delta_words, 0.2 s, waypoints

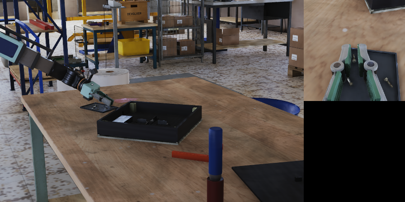R -202 550 2166, 79 41 -46, -50 0 -87, 10. Base. Camera 583, -1 25 97, 100 2 0

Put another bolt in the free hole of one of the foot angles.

R down 8 away 1
